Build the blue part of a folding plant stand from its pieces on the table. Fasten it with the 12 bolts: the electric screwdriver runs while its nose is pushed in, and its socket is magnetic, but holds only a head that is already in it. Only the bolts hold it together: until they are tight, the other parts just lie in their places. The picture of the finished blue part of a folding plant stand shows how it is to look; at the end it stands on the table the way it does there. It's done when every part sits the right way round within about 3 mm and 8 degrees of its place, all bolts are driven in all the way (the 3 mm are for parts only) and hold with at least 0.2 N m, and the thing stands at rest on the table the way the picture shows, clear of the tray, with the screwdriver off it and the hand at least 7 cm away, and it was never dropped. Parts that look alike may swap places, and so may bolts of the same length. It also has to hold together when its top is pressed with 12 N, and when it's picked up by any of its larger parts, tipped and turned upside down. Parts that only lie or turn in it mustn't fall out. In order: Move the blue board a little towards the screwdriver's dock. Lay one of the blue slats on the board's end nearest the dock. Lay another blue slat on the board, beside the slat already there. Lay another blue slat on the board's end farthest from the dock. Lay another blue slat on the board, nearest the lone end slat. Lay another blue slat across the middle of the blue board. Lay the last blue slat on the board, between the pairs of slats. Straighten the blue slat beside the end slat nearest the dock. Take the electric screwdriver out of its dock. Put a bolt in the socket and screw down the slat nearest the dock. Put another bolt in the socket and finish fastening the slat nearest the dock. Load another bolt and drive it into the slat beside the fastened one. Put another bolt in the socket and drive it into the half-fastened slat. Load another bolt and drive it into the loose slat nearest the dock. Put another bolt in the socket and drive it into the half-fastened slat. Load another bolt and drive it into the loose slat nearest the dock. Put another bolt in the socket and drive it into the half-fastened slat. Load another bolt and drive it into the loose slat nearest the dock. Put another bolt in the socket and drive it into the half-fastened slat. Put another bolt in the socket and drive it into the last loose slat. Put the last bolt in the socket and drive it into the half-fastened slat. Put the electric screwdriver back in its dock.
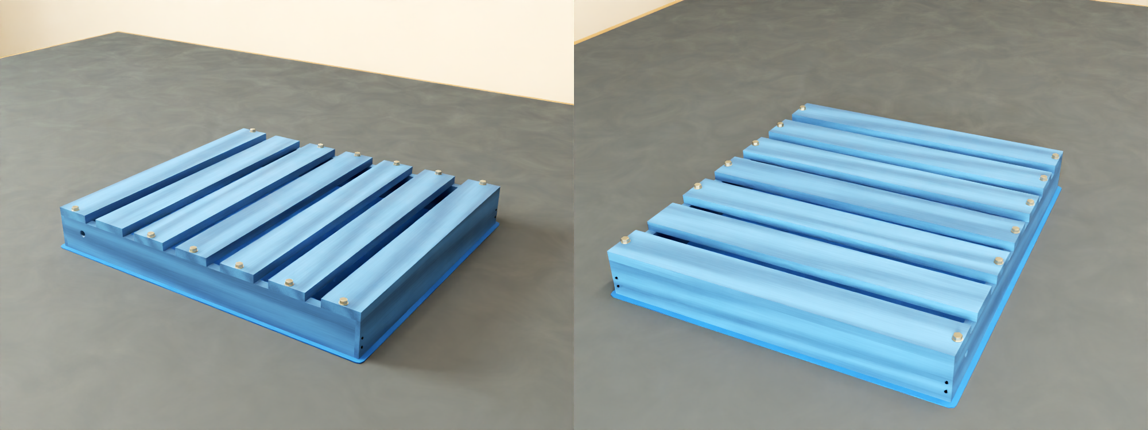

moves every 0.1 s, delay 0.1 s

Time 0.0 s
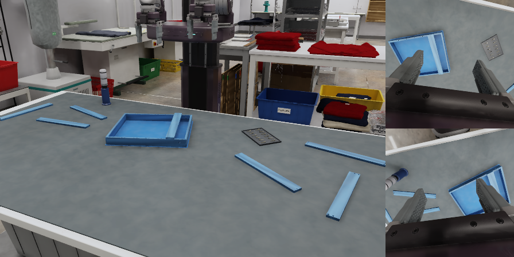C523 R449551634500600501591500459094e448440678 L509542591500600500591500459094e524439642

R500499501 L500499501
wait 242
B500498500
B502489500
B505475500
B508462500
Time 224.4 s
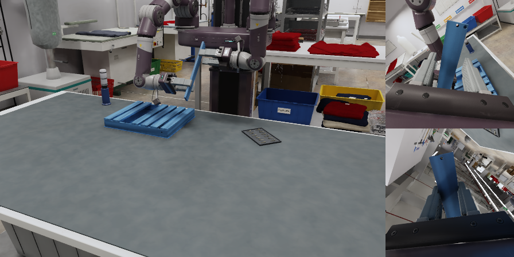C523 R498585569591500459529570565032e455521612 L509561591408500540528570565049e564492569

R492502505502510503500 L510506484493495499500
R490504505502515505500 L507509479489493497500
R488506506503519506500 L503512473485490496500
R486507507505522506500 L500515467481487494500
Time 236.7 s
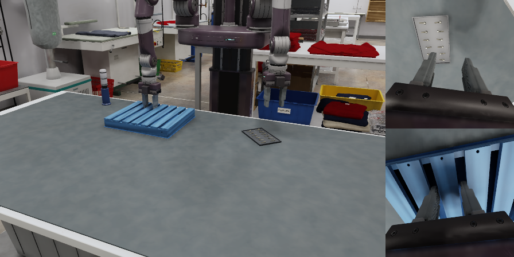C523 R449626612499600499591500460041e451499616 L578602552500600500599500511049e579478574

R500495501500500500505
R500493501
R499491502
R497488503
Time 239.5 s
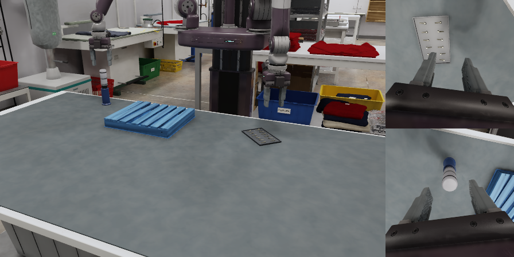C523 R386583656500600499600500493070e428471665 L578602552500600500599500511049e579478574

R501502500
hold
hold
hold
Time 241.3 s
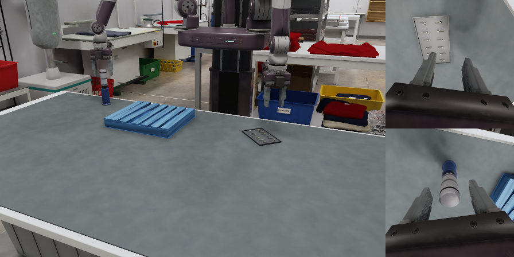C523 R386597656500600499600500493070e423482664 L578602552500600500599500511049e579478574

R501510500
R501506500
R501503501
R501501501
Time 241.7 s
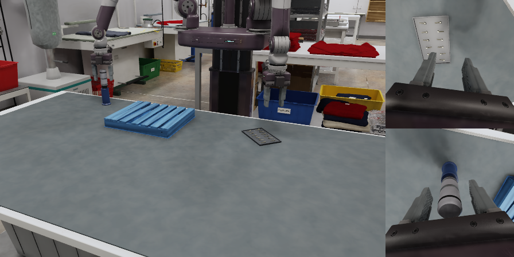C523 R386601656500600499600500493070e422485664 L578602552500600500599500511049e579478574

hold
R501499500500500500460
R501499500500500500460
R501499501500500500460
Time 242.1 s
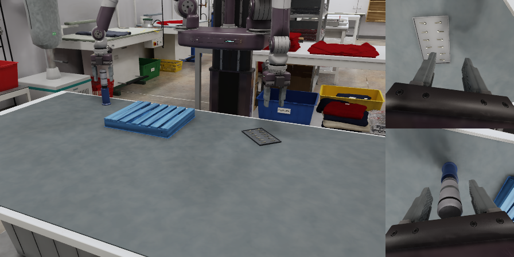C523 R386602656500600499600500493044e422485663 L578602552500600500599500511049e579478574

R501499501500500500467
hold
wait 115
R501499501500500500530
hold
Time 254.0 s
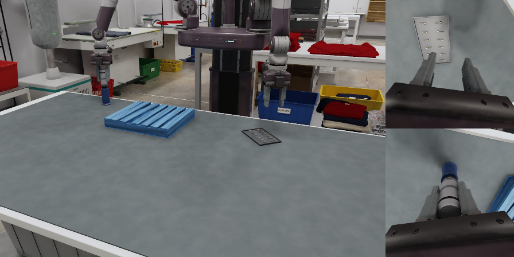C523 R386602656500600499600500493033e422485664 L578602552500600500599500511049e579478574

hold
hold
hold
R501496500
R502492500
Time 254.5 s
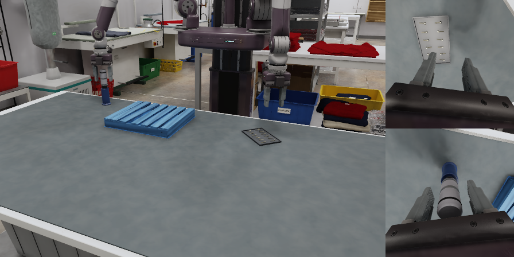C523 R386602656500600499600500493063e422485664 L578602552500600500599500511049e579478574

R502486501
R501480501
R501473500
R501468500
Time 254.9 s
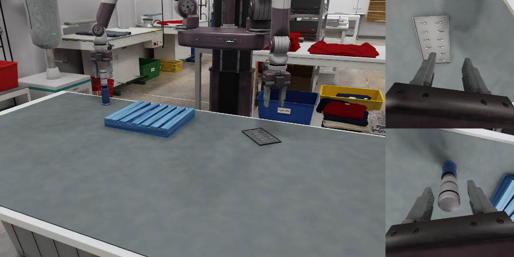C523 R386596656500600499600500493063e424481664 L578602552500600500599500511049e579478574

R505467498500501500500
R511471494500502500500
R518478489500503500500
R524485484500504499486
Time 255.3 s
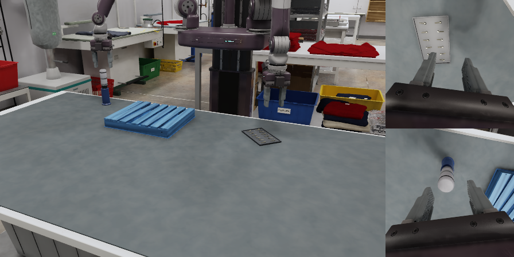C523 R389582654499600499600501491063e432468663 L578602552500600500599500511049e579478574

R530496480500505499500
R535506477500506499500
R536514476500507500500
R535521476500507500500
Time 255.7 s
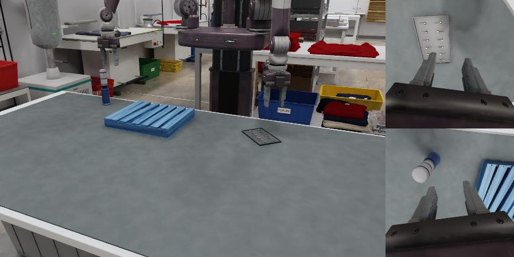C523 R402581644499600500598501482049e437465656 L578602552500600500599500511049e579478574

R535525477499506499500
R535528477499506499500
R535529477499506500500
R535528477499506500500
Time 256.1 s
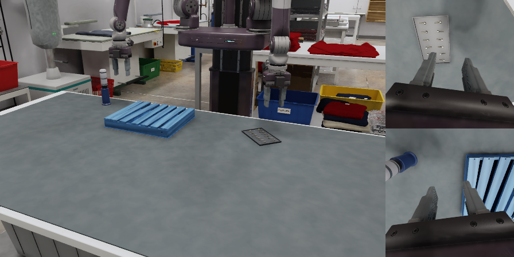C523 R418593633500600500596500473049e439472645 L578602552500600500599500511049e579478574

R535525477499506500500
R537524476499506500500
R538524475499507500500
R536522475499507500500
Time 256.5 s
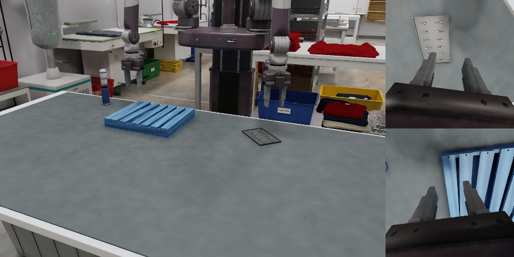C523 R433605623499600500593500464049e445480631 L578602552500600500599500511049e579478574

R531521478500506500500
R525519482500505500500
R517516486
R511513491499502500500
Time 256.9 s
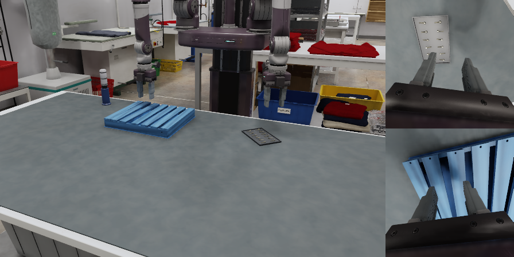C523 R446614614499600500590501456049e452488620 L578602551500600500599500511049e579478574

R505509496
R501505499
R499502500
hold
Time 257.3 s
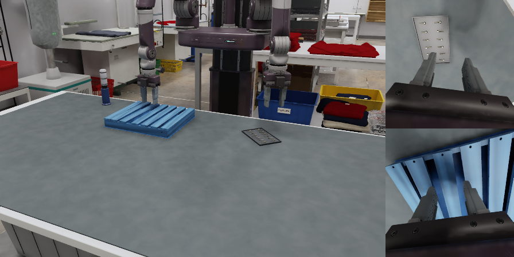C523 R448618612499600500589500455049e454492621 L578602552500600500599500511049e579478574

hold
hold
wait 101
R500500501500500500488
R500502501
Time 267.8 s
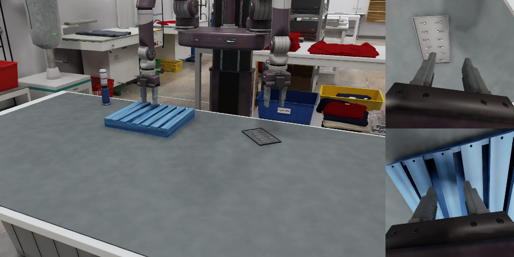C523 R448618612499600500589500455049e454492621 L578602552500600500599500511049e579478574

R500505501
R500505501500500501500
R500504501
R500504501
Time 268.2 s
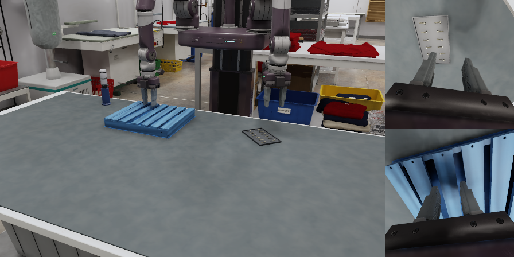C523 R448620612499600500589501455037e453494619 L578602552500600500599500511049e579478574

R500505501
R500505501
R500503501
R500502501
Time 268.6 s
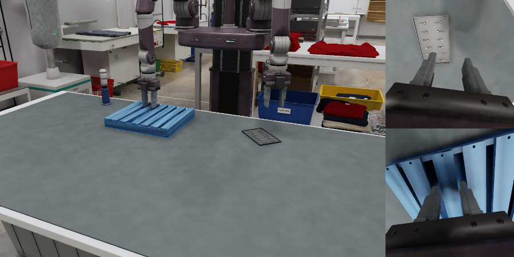C523 R448623612499600500589501455037e453496619 L578602552500600500599500511049e579478574

hold
hold
R500500501
hold
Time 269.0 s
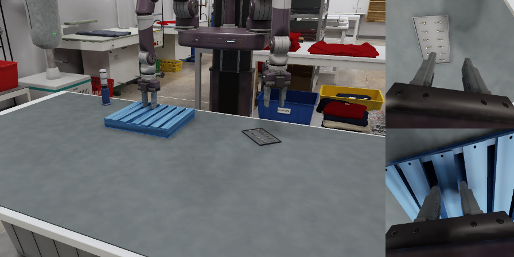C523 R448623612499600500589501455037e453496619 L578602552500600500599500511049e579478574

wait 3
R501500501
R501501501
R500502501
R500502501
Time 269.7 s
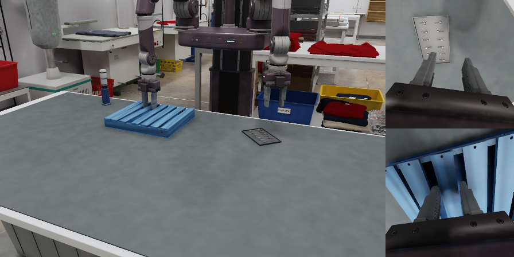C523 R448624612499600500589501455037e453497618 L578602552500600500599500511049e579478574

R500502501
hold
R500500501
R500500501500500500484
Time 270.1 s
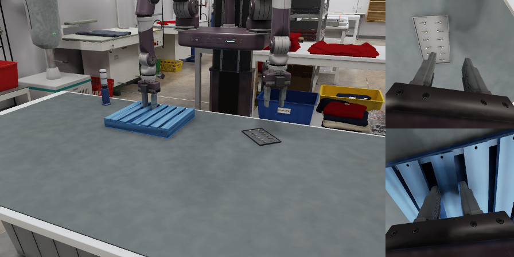C523 R448625612499600500589501455037e453498618 L578602552500600500599500511049e579478574

hold
R500499501
hold
hold
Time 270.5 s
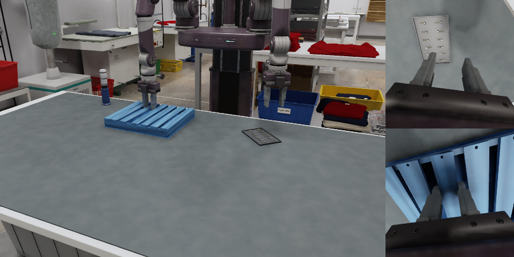C523 R448625612499600500589501455032e452498618 L578602552500600500599500511049e579478574

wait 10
R500497501
R500495501
R501494501
R501494501500499500500
R502494501500497499500e504497507
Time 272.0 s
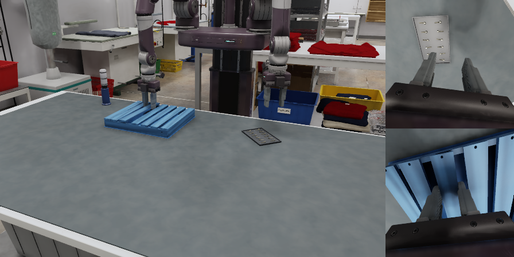C523 R448623613499600500589501455032e453496618 L578602552500600500599500511049e579478574

R502496501499497499500 Le500501499
R502498502499497499500
hold
hold
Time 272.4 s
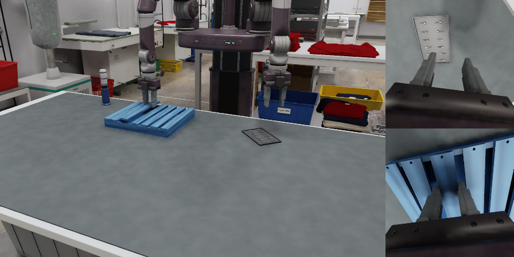C523 R449622613500600499591500459032e455496623 L579602552500600500599500511049e579478574

R500499500
hold
hold
hold
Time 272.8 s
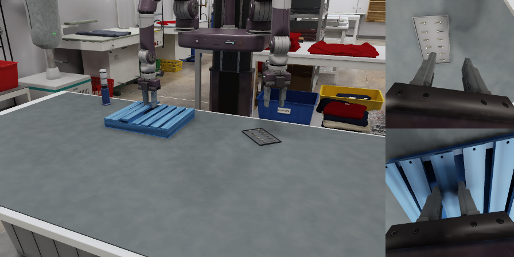C523 R449622612500600499591500459032e455496623 L578602551500600500599500511049e579478574

hold
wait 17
R500500501
R500501500
R500502500
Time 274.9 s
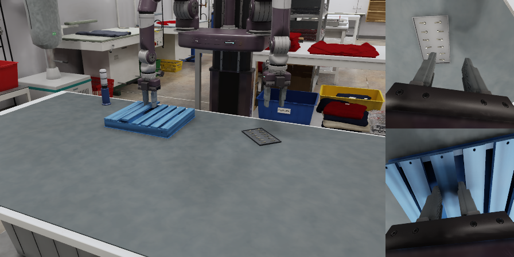C523 R449622612500600499591500459032e455496623 L578602552500600500599500511049e579478574

R501503501
R501503501
R500502501
R500501501
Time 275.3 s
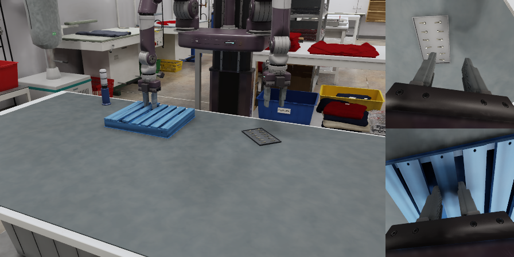C523 R449624612500600499591500459032e455498623 L578602552500600500599500511049e579478574

R500502501
hold
R500501501
R501501501
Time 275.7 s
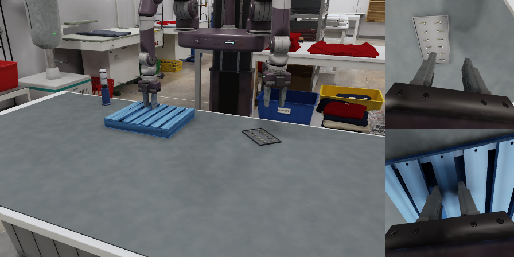C523 R449625612500600499591500459032e455499623 L578602552500600500599500511049e579478574

R501501501500499500500
hold
R500500501500500500500
R500500501500501500500
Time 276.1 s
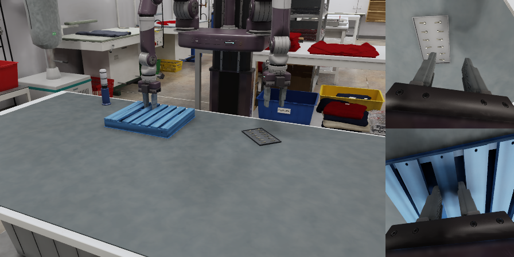C523 R449625612500600499591500459032e455499622 L578602552500600500599500511049e579478574

R501500501500500500500
hold
hold
hold
hold
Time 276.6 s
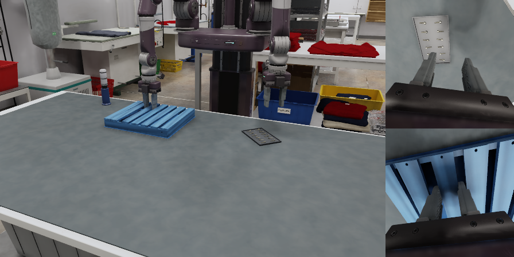C523 R449625612499600499591500459032e455499622 L578602552500600500599500511049e579478574

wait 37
R501500501500500499514
R501500501500500499504
hold
R501498500
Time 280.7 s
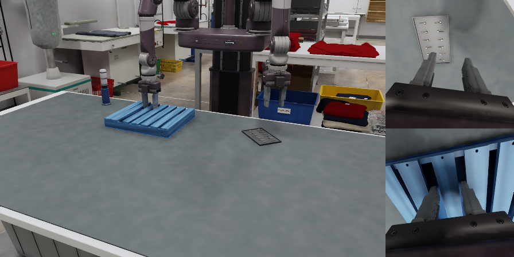C523 R449625613500600499591500459036e455499623 L578602552500600500599500511049e579478574

R500496500
R500494501
R500492501
R500490501
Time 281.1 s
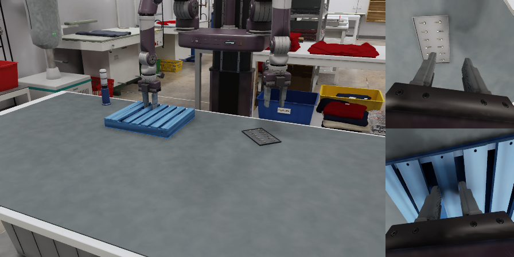C523 R449623612500600499591500459036e456497623 L579602551500600500599500511049e579478574

R498488502
R494487502
R490488505
R485490507501501500500e485490501
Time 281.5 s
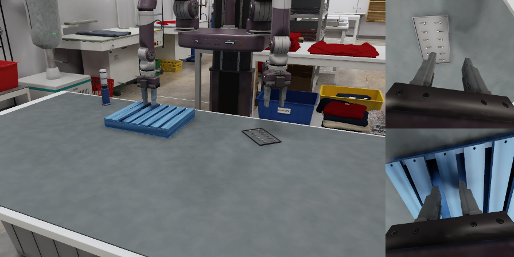C523 R447618613500600499591500459036e454492625 L578602551500600500599500511049e579478574

R481492509501502500514 Le500501500
R481497510
R484501509501501500500
R489502506
